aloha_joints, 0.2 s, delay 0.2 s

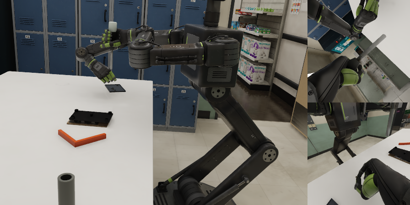R joints 84 38 -108 49 135 -115 -85, 406 -323 90, -65 -21 -73, -35 94 3, 0, tips 18 40 106, 19 53 108, 7 45 64, -10 42 58, -22 41 52. L joints 84 -7 -82 103 3 -95 -14, 498 -139 320, 92 38 -5, -37 91 16, 0, tips 35 -65 102, 20 -37 69, 5 -36 69, -9 -31 66, -21 -29 65. Torso joints 351. Base. Camera 553 1269 507, -22 -92 -31, -98 21 7
[1.463, -0.117, -1.437, 1.789, 0.053, -1.662, -0.252, 0.00, 0.035, -0.065, 0.102, 0.020, -0.037, 0.069, 0.005, -0.036, 0.069, -0.009, -0.031, 0.066, -0.021, -0.029, 0.065, 1.465, 0.664, -1.883, 0.853, 2.352, -2.009, -1.477, 0.00, 0.018, 0.040, 0.106, 0.019, 0.053, 0.108, 0.007, 0.045, 0.064, -0.010, 0.042, 0.058, -0.022, 0.041, 0.052, 0.351, 0.000, 0.000, 0.000]

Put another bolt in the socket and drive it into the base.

[1.465, -0.118, -1.428, 1.788, 0.061, -1.663, -0.256, 0.00, 0.033, -0.070, 0.099, 0.022, -0.046, 0.056, 0.006, -0.043, 0.057, -0.010, -0.042, 0.050, -0.023, -0.040, 0.046, 1.506, 0.610, -2.078, 0.750, 2.612, -2.000, -1.341, 0.00, 0.019, 0.045, 0.104, 0.020, 0.050, 0.106, 0.007, 0.045, 0.064, -0.010, 0.042, 0.058, -0.021, 0.041, 0.052, 0.349, 0.000, 0.000, 0.000]
